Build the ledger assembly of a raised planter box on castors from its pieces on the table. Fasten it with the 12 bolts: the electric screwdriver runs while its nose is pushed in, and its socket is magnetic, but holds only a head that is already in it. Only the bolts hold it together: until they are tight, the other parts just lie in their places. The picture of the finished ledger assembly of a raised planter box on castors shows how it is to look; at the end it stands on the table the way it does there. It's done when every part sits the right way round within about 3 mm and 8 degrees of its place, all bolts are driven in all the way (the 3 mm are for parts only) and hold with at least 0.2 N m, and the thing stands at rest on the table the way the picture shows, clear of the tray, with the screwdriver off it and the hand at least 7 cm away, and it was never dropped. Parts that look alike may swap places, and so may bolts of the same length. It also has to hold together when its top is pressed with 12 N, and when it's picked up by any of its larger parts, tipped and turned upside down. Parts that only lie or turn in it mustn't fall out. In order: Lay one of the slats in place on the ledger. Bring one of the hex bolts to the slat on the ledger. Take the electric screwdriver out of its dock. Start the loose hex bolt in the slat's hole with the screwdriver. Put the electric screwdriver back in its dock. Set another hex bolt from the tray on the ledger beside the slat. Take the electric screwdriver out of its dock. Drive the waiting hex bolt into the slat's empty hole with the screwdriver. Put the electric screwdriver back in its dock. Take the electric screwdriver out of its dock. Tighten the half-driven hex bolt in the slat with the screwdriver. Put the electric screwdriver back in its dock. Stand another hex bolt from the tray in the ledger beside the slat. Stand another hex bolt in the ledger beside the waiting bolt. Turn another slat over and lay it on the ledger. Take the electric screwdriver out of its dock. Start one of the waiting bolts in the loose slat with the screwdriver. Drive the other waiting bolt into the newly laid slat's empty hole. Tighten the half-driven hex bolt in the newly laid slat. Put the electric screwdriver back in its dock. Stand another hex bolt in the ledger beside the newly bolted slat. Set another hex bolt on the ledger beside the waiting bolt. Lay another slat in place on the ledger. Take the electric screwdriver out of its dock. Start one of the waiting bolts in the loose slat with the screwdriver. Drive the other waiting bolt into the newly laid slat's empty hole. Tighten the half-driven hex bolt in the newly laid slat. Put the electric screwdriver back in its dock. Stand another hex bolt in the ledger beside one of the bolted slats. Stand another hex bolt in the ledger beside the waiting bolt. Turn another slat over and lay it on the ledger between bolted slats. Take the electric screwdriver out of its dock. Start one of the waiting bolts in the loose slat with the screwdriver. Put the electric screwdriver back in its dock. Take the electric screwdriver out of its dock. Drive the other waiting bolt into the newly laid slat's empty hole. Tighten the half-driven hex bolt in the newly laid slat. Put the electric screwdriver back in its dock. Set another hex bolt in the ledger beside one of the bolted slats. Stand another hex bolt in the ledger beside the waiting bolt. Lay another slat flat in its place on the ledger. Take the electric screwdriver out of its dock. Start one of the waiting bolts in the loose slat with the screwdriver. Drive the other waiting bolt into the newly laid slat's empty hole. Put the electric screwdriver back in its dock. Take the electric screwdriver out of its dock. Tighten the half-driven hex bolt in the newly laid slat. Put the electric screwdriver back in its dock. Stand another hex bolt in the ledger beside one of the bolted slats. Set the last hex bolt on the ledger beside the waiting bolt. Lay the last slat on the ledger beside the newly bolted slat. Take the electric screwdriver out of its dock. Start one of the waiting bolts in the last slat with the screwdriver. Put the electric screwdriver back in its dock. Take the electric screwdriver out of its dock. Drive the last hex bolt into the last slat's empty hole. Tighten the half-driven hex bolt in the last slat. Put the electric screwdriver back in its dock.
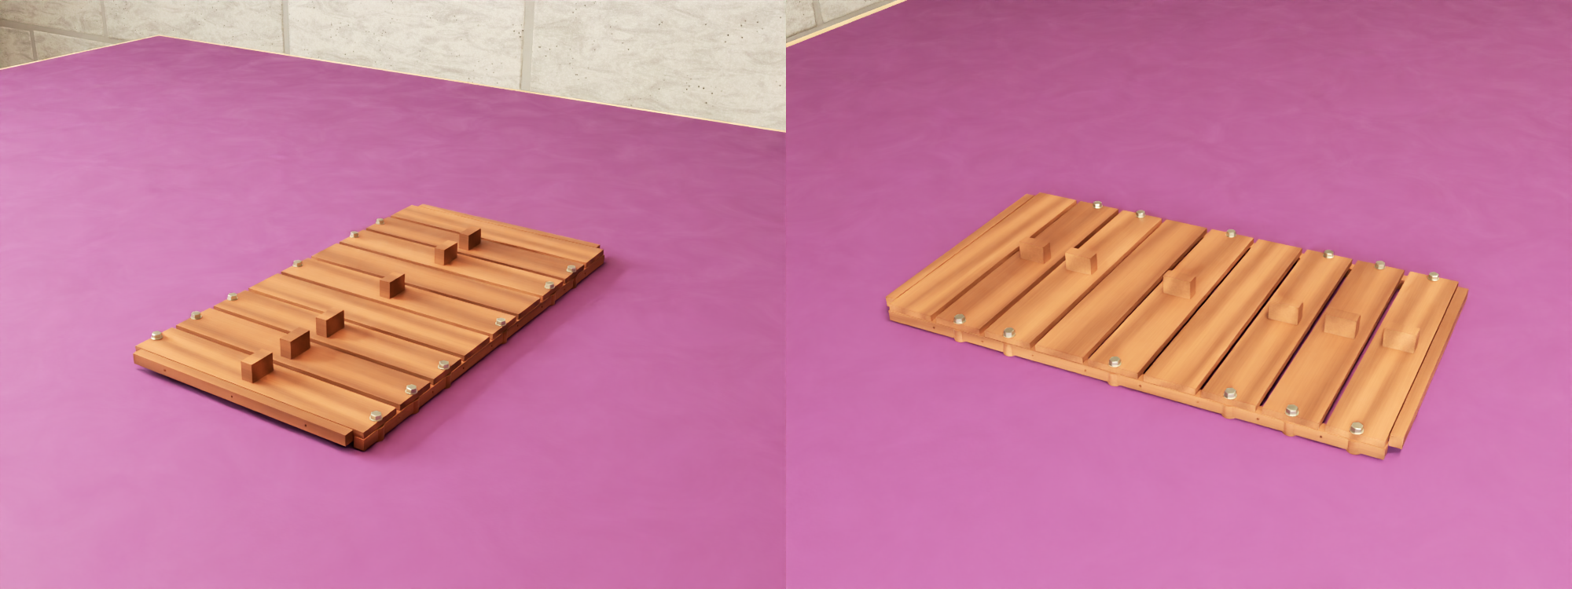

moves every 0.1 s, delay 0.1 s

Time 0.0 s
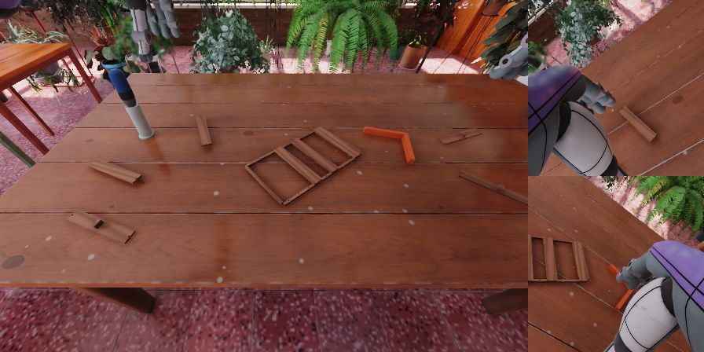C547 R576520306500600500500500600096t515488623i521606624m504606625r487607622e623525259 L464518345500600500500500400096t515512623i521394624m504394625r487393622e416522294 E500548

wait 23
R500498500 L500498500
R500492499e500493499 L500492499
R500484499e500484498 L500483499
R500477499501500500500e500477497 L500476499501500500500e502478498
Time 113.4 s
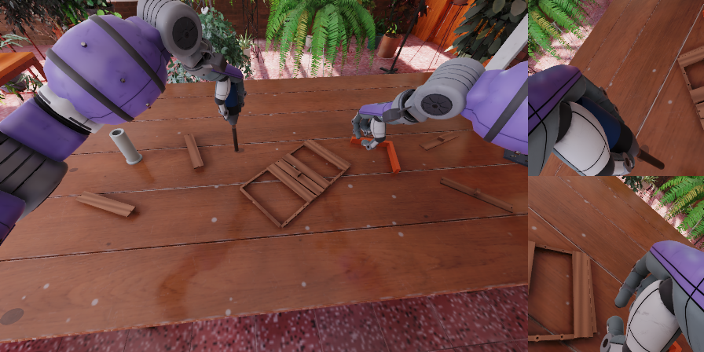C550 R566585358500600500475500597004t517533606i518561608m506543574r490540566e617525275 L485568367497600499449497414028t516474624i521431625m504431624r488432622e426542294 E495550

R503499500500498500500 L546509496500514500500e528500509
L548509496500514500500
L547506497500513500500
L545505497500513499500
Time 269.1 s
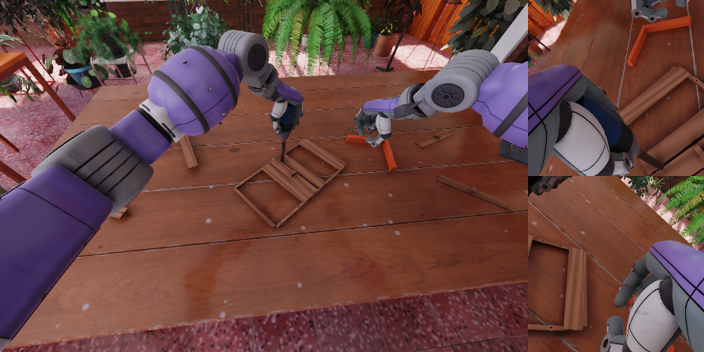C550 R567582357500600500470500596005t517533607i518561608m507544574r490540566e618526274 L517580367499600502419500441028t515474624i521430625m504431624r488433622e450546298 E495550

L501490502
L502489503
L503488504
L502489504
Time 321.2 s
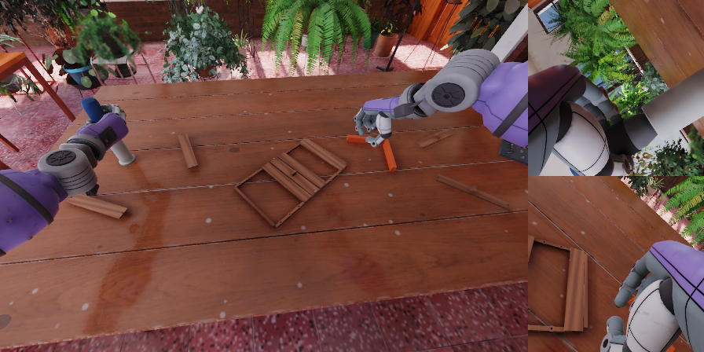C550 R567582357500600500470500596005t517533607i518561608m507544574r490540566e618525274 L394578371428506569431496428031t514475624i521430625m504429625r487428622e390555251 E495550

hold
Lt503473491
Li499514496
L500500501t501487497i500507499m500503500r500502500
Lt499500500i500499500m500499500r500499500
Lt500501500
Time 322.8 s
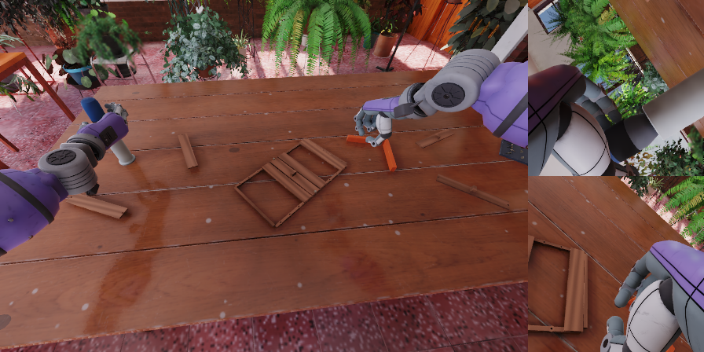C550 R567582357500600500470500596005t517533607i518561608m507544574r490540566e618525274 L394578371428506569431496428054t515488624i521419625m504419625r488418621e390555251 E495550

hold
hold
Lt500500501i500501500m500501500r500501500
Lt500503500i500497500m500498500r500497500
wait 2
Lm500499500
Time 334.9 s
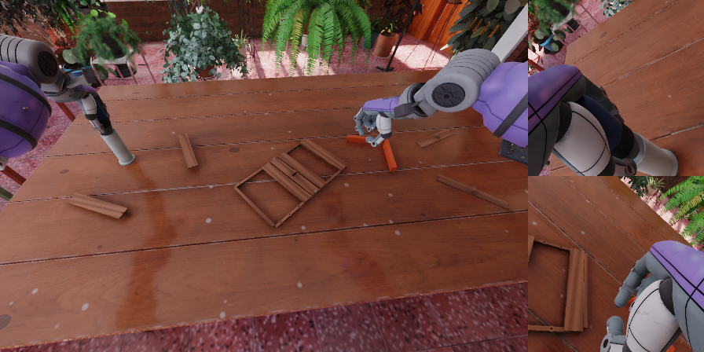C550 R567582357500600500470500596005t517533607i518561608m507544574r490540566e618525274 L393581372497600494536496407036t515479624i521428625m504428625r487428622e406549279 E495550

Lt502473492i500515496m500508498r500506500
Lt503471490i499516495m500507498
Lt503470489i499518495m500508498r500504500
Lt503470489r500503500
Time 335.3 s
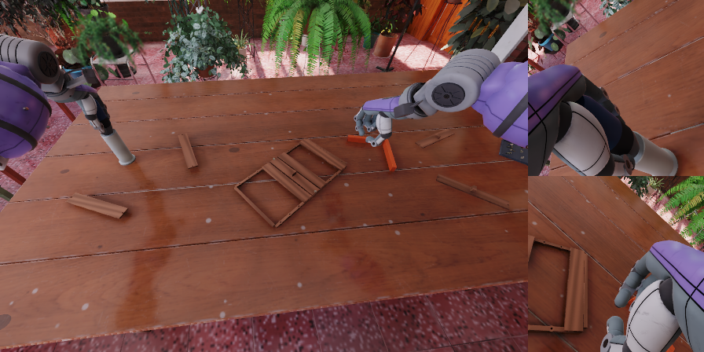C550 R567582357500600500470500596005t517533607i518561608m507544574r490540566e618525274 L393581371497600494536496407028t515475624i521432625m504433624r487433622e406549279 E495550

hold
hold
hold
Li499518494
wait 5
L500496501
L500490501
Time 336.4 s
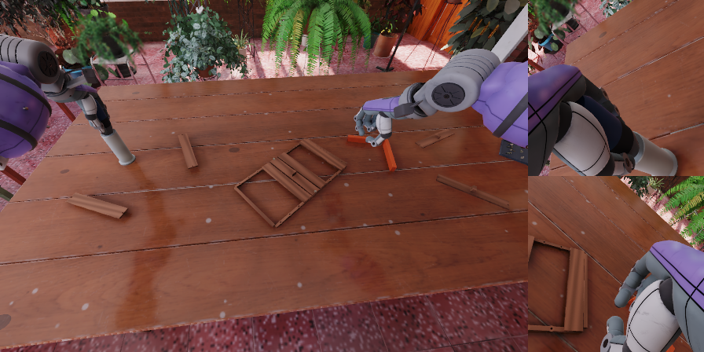C550 R567582357500600500470500596005t517533607i518561608m507544574r490540566e618525274 L393581371497600494536495407027t516475624i521432625m504433624r487436622e406549279 E495550

L500485502
L500483501
L501487501
hold
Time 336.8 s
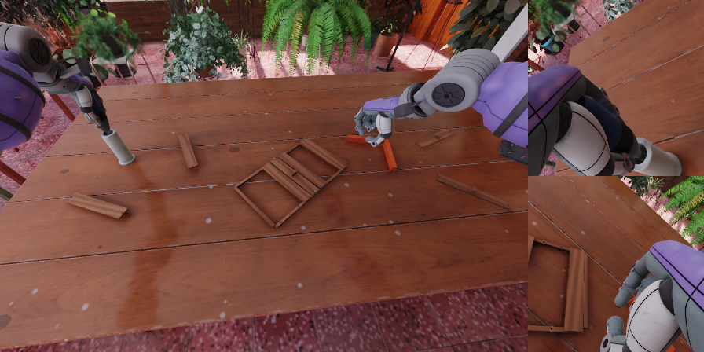C550 R567582357500600500470500596005t517533607i518561608m507544574r490540566e618525274 L393576372497600494536496407027t516474624i521432625m504433625r487436622e406547280 E495550

L500499500
Lt502470489
hold
L500497500
L500489500t503470489
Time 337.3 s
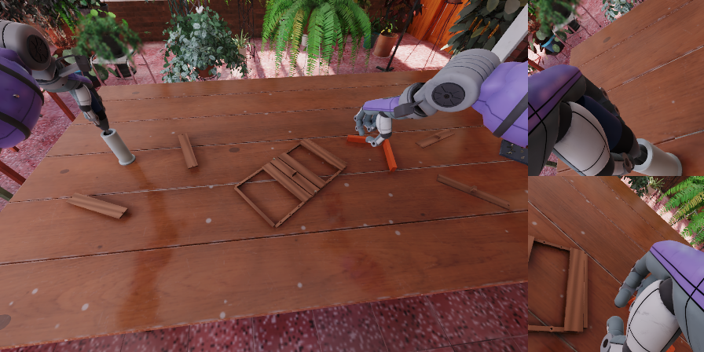C550 R567582357500600500470500596005t517533607i518561608m507544574r490540566e618525274 L393576372497600494536496407027t515474624i521432625m504433625r487436622e407547280 E495550

L501478501
L501469501
L501466501500500499500
L501465502
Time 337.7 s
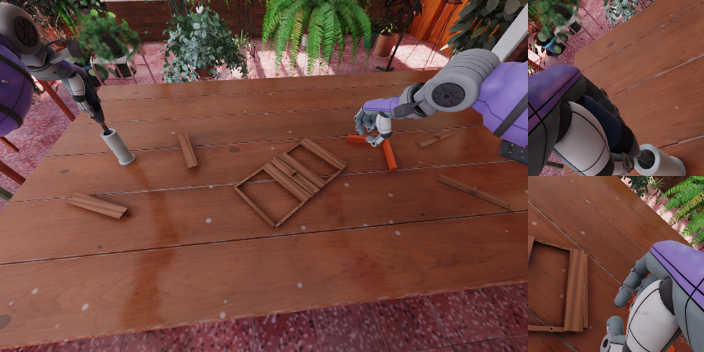C550 R567582357500600500471500596005t517533607i518561608m507544574r490540566e618525274 L393568372497600494536496407027t515474624i521432625m504433625r487436622e407543281 E495550

L501464502
L501468501
L501474501
L501485500
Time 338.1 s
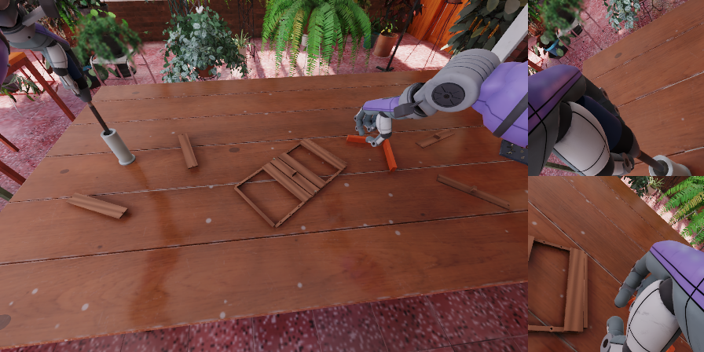C550 R567582357500600500471500596005t517533607i518561608m507544574r490540566e618525274 L394555373498600495536495407027t515474624i521432625m504433625r487436622e408535285 E495550

L500494500
hold
hold
hold
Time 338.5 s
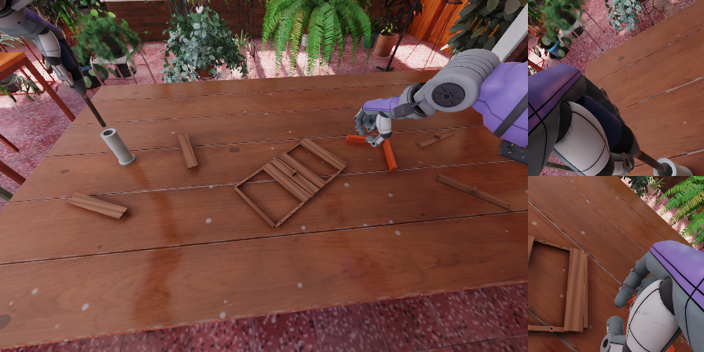C550 R567582357500600500470500596005t517533607i518561608m507544574r490540566e618525274 L394550373498600494536495407027t515474624i521432625m504433625r487436622e409532286 E495550

hold
hold
hold
Lm501508497
hold
Lt504470489
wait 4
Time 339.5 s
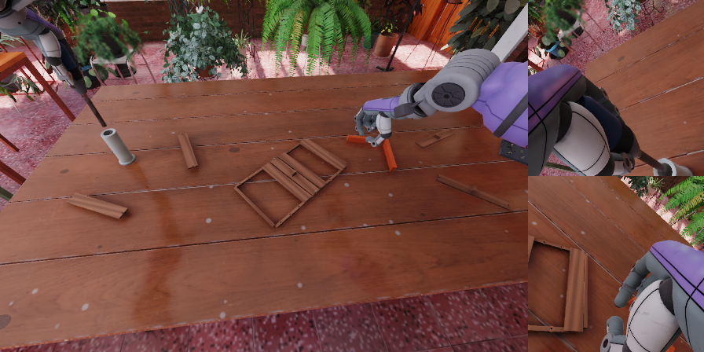C550 R567582357500600500470500596005t517533607i518561608m507544574r490540566e618525274 L394550373498600494536495407027t515474624i521432625m504433625r487436622e409532286 E495550

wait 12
L502498499500501500500
L509496497500503500500
L519495495500505500500
L533499492500508500500
L544505490500511499500
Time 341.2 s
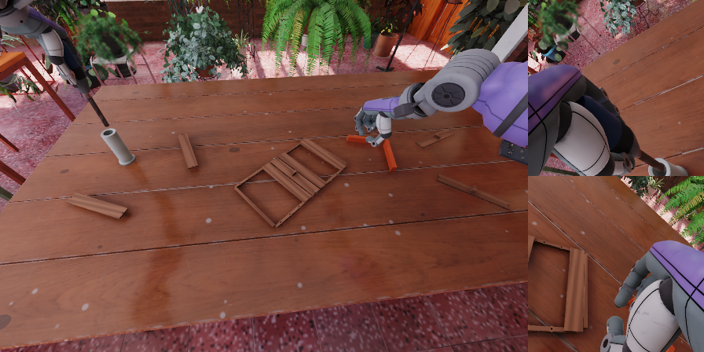C550 R567582357500600500470500596005t517533607i518561608m507544574r490540566e618525274 L396550372498600495533496406027t515474624i521432625m504433625r487436622e409534285 E495550

L549508488500513499500e498518494
L549507488500513499500
L547507488500512499500
L548507489500513499500
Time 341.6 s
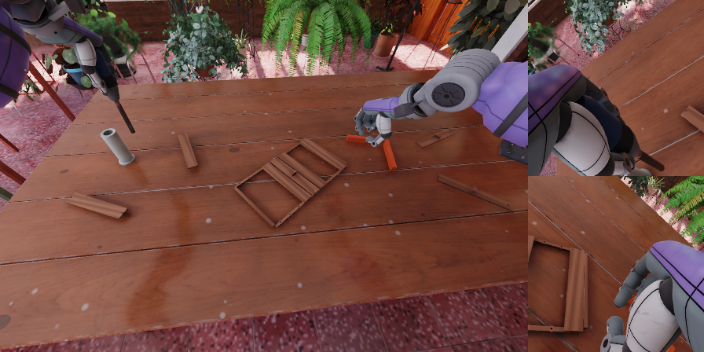C550 R567582357500600500470500596005t517533607i518561608m507544574r490540566e618525274 L415552368497600496517496402027t516474624i521432625m504433625r487436622e408541283 E495550

L548507490500513499500
L550508489500513499500
L550509488500513499500
L548509487500513499500
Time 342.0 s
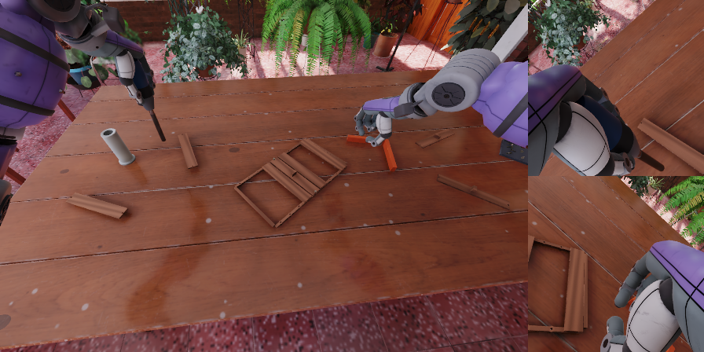C550 R567582357500600500470500596005t517533607i518561608m507544574r490540566e618525274 L438556363497600497496497400027t516474624i521432625m504433625r487436622e412547284 E495550

L549507488500513499500
L549505489500513499500
L549505489500513499500
L548507488500513499500e516505506
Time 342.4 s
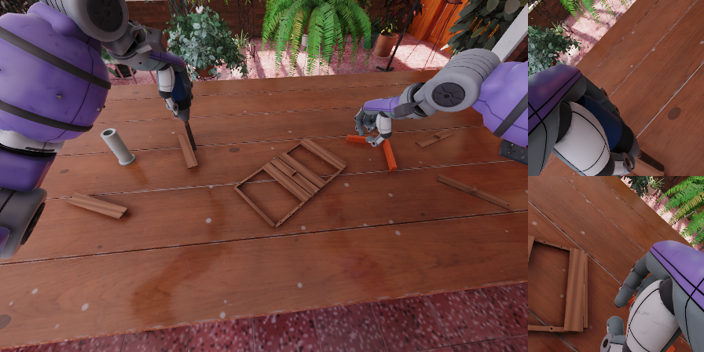C550 R567582357500600500471500596005t517533607i518561608m507544574r490540566e618525274 L459559358498600498477497403027t516474624i521432625m504433625r487436622e418552286 E495550

L548508488500513500500
L549508488500513499500
L550508488500513499500
L552507488500513499500
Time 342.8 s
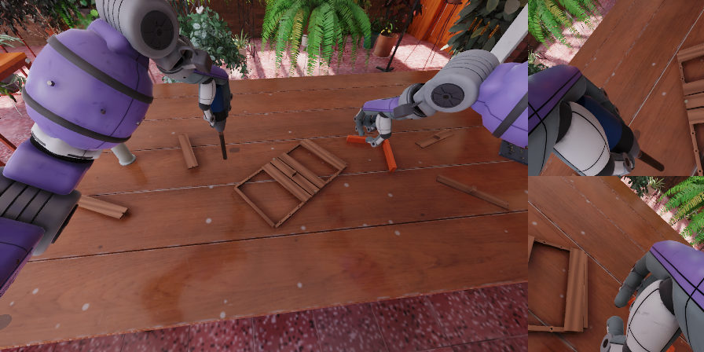C550 R567582357500600500470500596005t517533607i518561608m507544574r490540566e618526274 L480563353498600498459498409027t516474624i521432625m504433625r487436622e426555289 E495550

L551507488501512499500
L550507487501512499500
L548507488500513499500e519496508
L548508489500513499500e518492509
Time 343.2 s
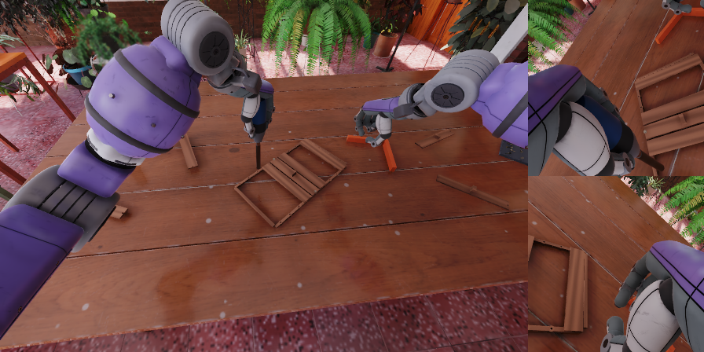C550 R567582357500600500471500596005t517533607i518561608m507544574r490540566e618526274 L499567349498600499445498417027t516474624i521432625m504433625r487436622e437558292 E495550

L549508489501513499500
L548507489501513499500
L547507488500512499500
L542507489500511499500
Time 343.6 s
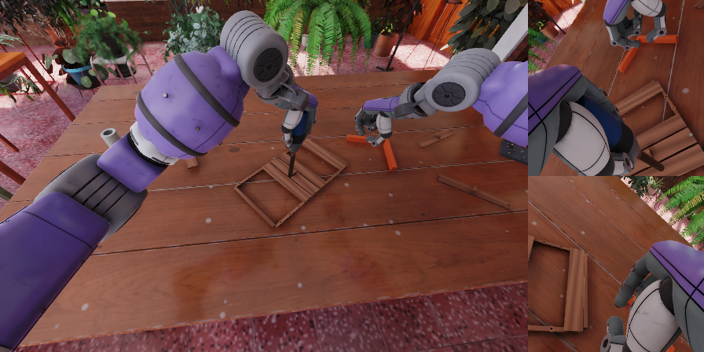C550 R567582357500600500471500596005t517533607i518561608m507544574r490540566e618525274 L523570343499600500428499431027t516474624i521432625m504433625r487436622e447555295 E495550

L534506492501509500500
L523503495501506500500
L511501497500503499500
hold
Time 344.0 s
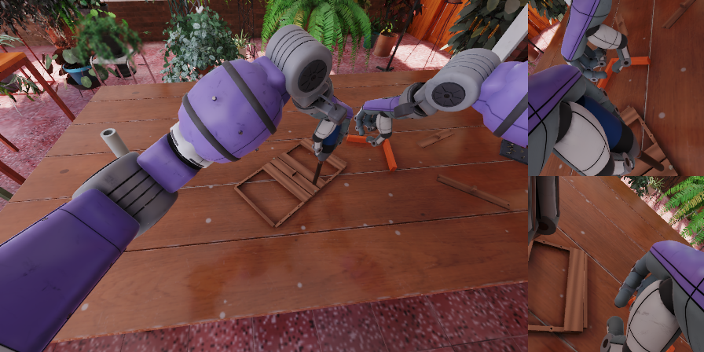C550 R567582357500600500471500596005t517533607i518561608m507544574r490540566e618525274 L538573340499600501419499441027t516474624i521432625m504433625r487436622e457555295 E495550

hold
hold
hold
hold
L500502499
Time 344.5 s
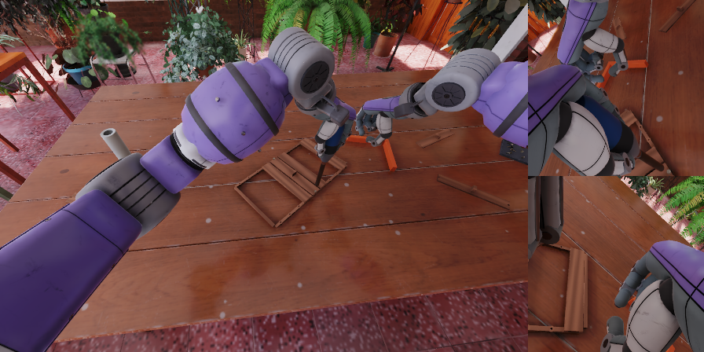C550 R567582357500600500470500596005t517533607i518561608m507544574r490540566e618525274 L538573340500600500419500441027t516474624i521432625m504433625r487436622e458555295 E495550

L500506498
L500508497
L501508498
L501505499
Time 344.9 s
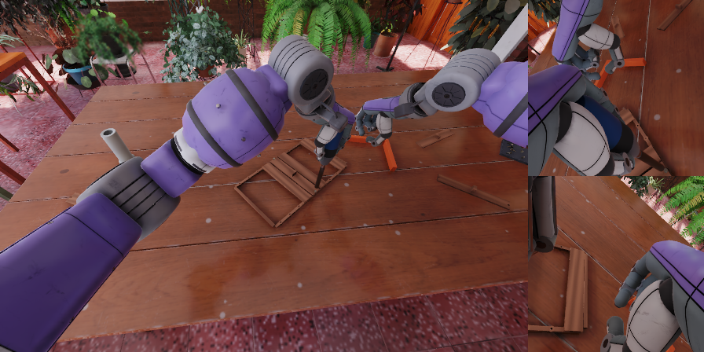C550 R567582357500600500470500596005t517533607i518561608m507544574r490540566e618525274 L538576339500600500419500441027t516474624i521432625m504433625r487436622e457557294 E495550

hold
hold
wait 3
L499501500m500509496
L498504500
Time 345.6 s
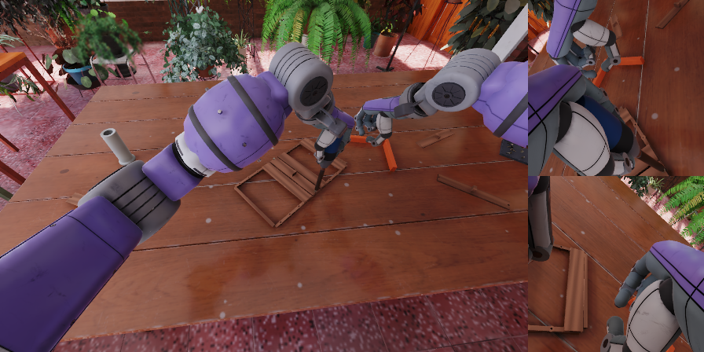C550 R567582357500600500470500596005t517533607i518561608m507544574r490540566e618525274 L538577339500600500419500441027t516474624i521432625m504433625r487436622e457558294 E495550

L499506500
L499506500
L500506500m501508497
L500508500
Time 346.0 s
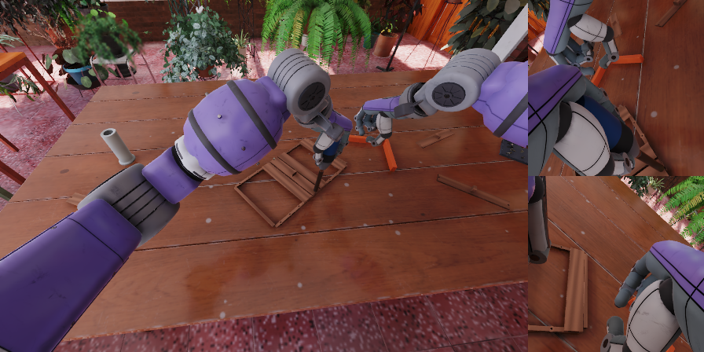C550 R567582357500600500470500596005t517533607i518561608m507544574r490540566e618525274 L538579339500600500419500441027t516474624i521432625m504434624r487436622e457559294 E495550

L500508500
L499508499
L499509500
L500508500t499470489
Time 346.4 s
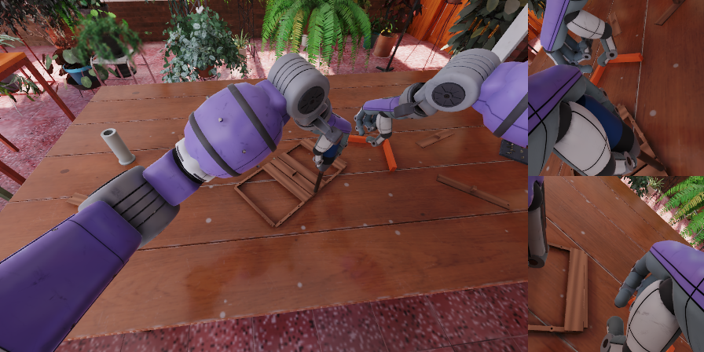C550 R567582357500600500470500596005t517533607i518561608m507544574r490540566e618525274 L538580339500600501419500441027t518474624i521432625m504434624r487436622e457560293 E495550

L500509499t493471490m501505498
Lt489471489m501503498
L500510499t495471489m501506497
L499511500
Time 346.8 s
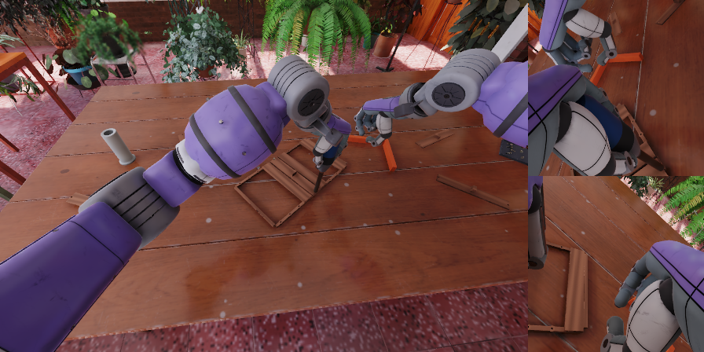C550 R567582357500600500470500596005t517533607i518561608m507544574r490540566e618525274 L538581339500600501419501441027t517474624i521432625m504434624r487436622e457560293 E495550

Lt501470490i499517495
L498511501t504470489m500507498
L499512501
hold
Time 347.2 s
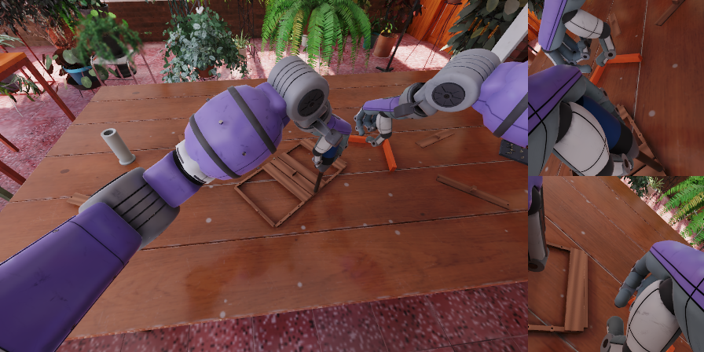C550 R567582357500600500470500596005t517533607i518561608m507544574r490540566e618525274 L538581339501600501419501442027t514475624i521433625m504433624r487436622e457560293 E495550

hold
hold
L498511501
hold
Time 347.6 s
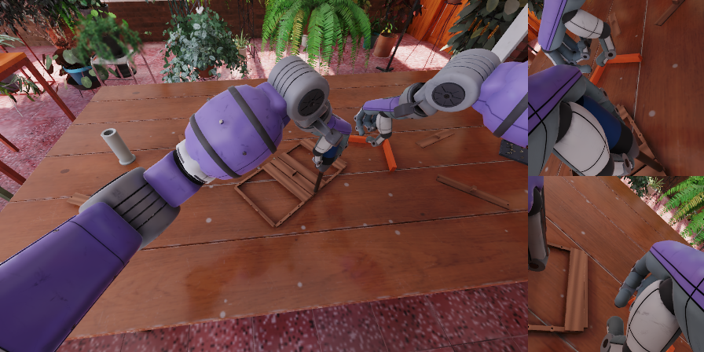C550 R567582357500600500470500596005t517533607i518561608m507544574r490540566e618525274 L539581339501600501419501442027t515475624i521433625m504434624r487436622e457560293 E495550

hold
hold
L499512500
hold
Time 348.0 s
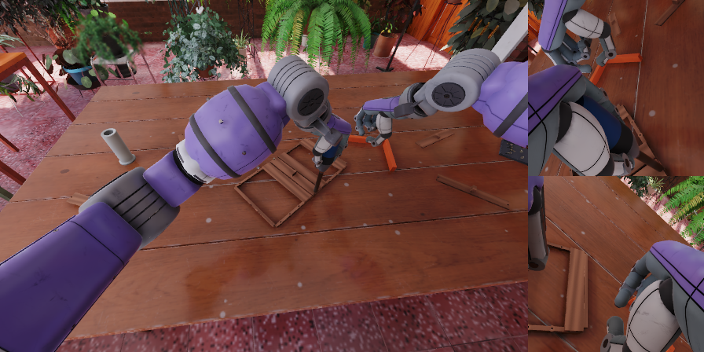C550 R567582357500600500470500596005t517533607i518561608m507544574r490540566e618525274 L538581339501600501419501442027t515475624i521432625m504434624r487436622e457560293 E495550

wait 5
L498511501
hold
hold
Le517524484
L499510500
L499504500e501503498
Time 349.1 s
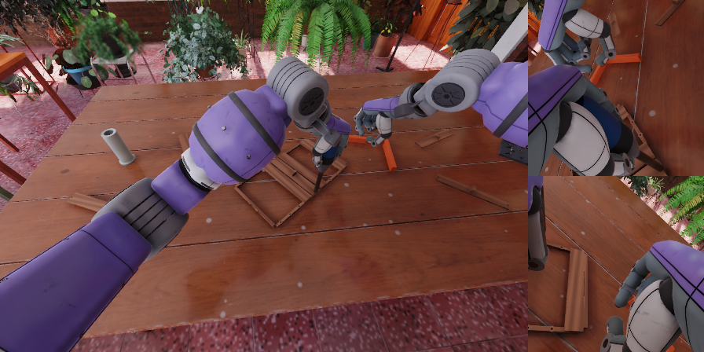C550 R567582358500600500470500596005t517533607i518561608m507544574r490540566e618525274 L538581339501600501419501442027t515475624i521432625m504434624r487436622e460564291 E495550

L498499501499500500500e490492506
L492498505498500495500
L485501507495500489500
L481504509493500485500
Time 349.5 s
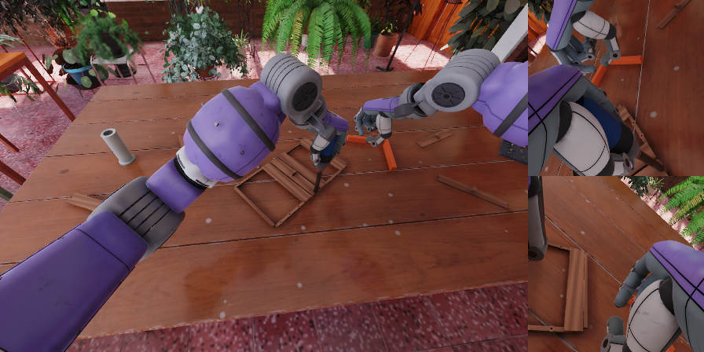C550 R567582357500600500470500596005t517533607i518561608m507544574r490540566e618525274 L536580340505600498419503442027t515475624i521432625m504433624r487436622e458563291 E495550

L480506509493500484500
L479507509492500484500
L479509509492500484500
L481509509493499485500e481510490
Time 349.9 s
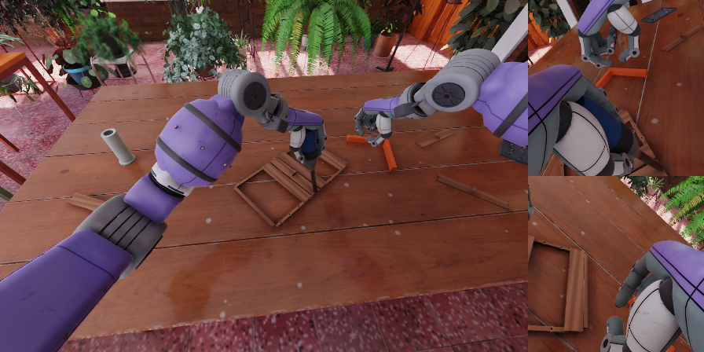C550 R567582357500600500470500596005t517533607i518561608m507544574r490540566e618525274 L529581343529595487421516441027t515474624i521432625m504433624r487436622e450569287 E495550

L484508507495499487500e481504494
L491503504497500493500
L499496500500500499500
L507490497503500506500
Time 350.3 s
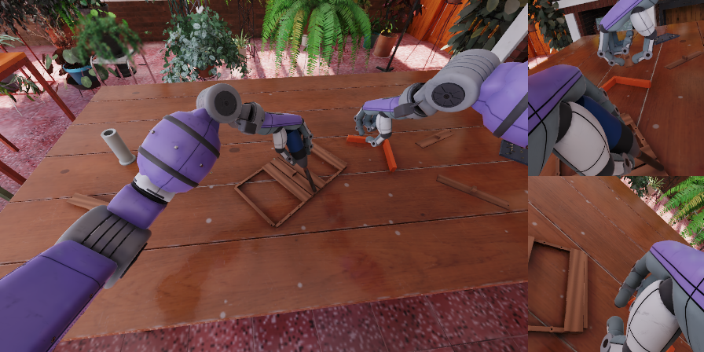C550 R567582357500600500470500596005t517533607i518561608m507544574r490540566e618525274 L524583345542589481424523439027t515475624i521432625m504433624r487436622e444572284 E495550

L513484496505500511500
L519480495507500515500
L522479495508500517500
L522485493508500517500
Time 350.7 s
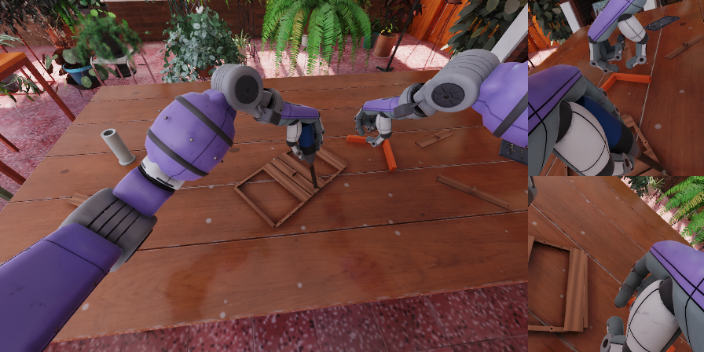C550 R567582357500600500470500596005t517533607i518561608m507544574r490540566e618525274 L529578344530595487421516440027t515475624i521432625m504433624r487436622e447567288 E495550

L520492491507500517500
L518496491507500515500
L515496493506500512500
L508497496
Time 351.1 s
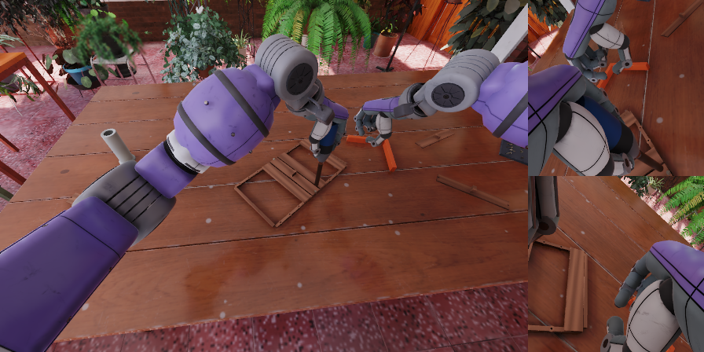C550 R567582357500600500471500596005t517533607i518561608m507544574r490540566e618525274 L536575341506600498419503441027t515475624i521432625m504433624r487436622e456558294 E495550

L502499498501500502500
hold
L500499500
hold
hold
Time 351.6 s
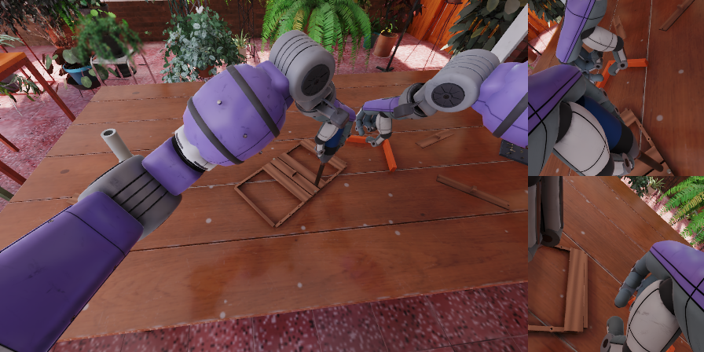C550 R567582357500600500470500596005t517533607i518561608m507544574r490540566e618525274 L538574340499600501419500441027t515475624i521432625m504433624r487436622e458556295 E495550

L498497502t504470489
L494494505
L488493512
L480496522
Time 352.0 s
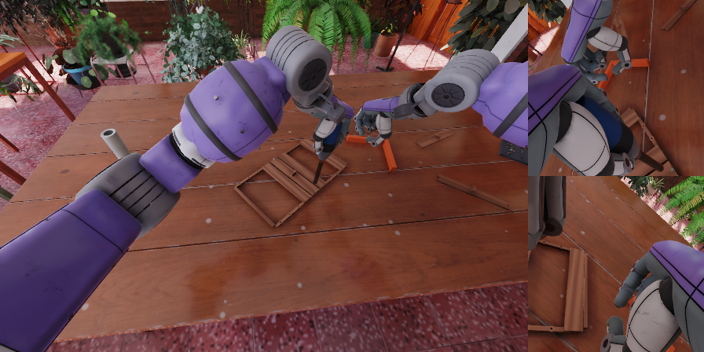C550 R567582357500600500470500596005t517533607i518561608m507544574r490540566e618525274 L537573341500600501419500441027t516475624i521432625m504433624r487436622e458555295 E495550

L475500529
L473501530t503470489
L473500531500500499500
L472500531
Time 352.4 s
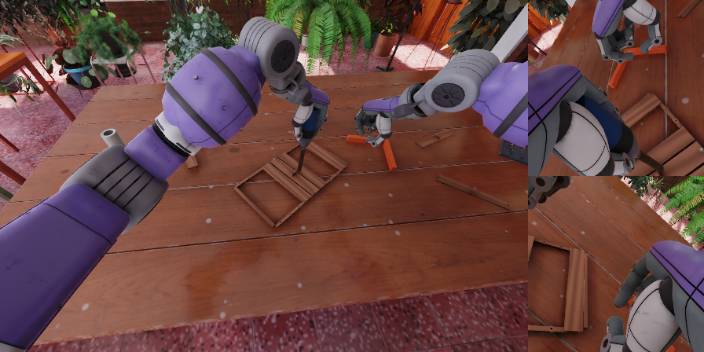C550 R567582357500600500471500596005t517533607i518561608m507544574r490540566e618525274 L526573353500600500419500441027t516474624i521432625m504433624r487436622e454553296 E495550

L472500531
L474499529
L478500524
L484499518
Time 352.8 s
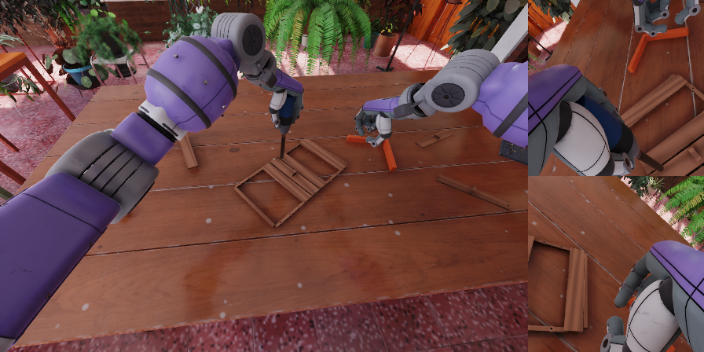C550 R567582357500600500471500596005t517533607i518561608m507544574r490540566e618525274 L516573365500600500419500441027t516474624i521432625m504433624r487436622e452549298 E495550

L491499510
L496498504
hold
Lt502470489
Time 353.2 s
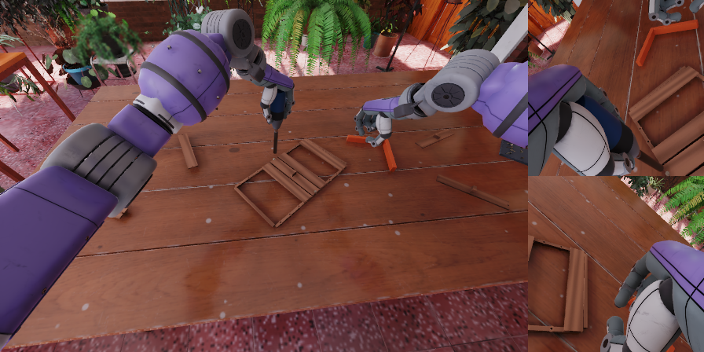C550 R567582357500600500471500596005t517533607i518561608m507544574r490540566e618525274 L511573370500600500419500441027t516474624i521432625m504433624r487436622e452546299 E495550

hold
hold
L500500500m500508497
L500505499
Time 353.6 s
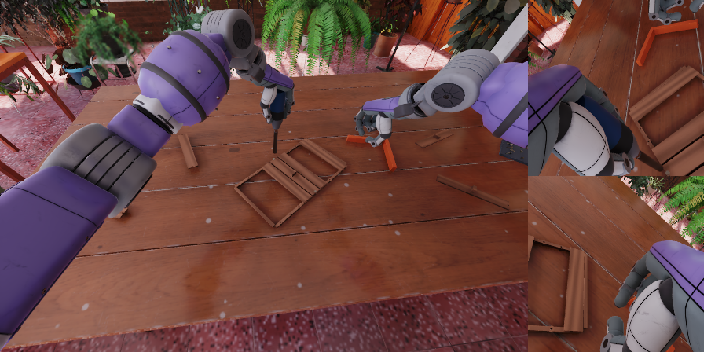C550 R567582357500600500470500596005t517533607i518561608m507544574r490540566e618525274 L511573370500600500419500441027t515474624i521432625m504433624r487436622e451546299 E495550

L499509498
L499509498m501508497
L499508499
hold
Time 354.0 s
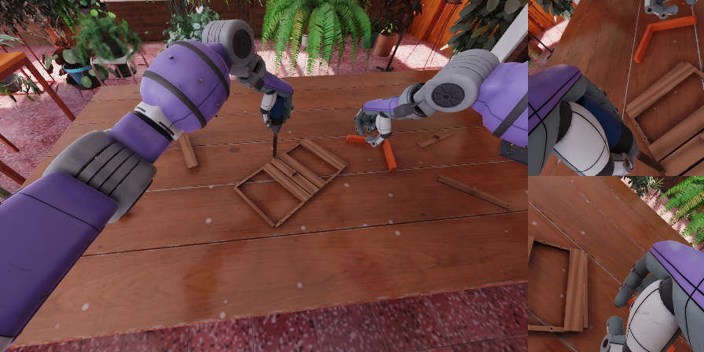C550 R567582357500600500470500596005t517533607i518561608m507544574r490540566e618525274 L511577369500600500419500441027t515474624i521432625m504433624r487436622e451548298 E495550

L500501500
hold
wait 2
L500499499
L499502498
